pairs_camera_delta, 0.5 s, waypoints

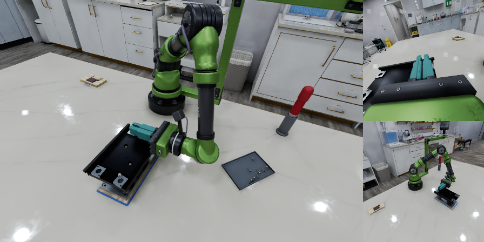R -138 24 532, -93 -27 26, 37 -58 72, 6. Camera 500, 6 -74 -67

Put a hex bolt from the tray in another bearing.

position x=-1 y=+2 z=+3 grip=-6
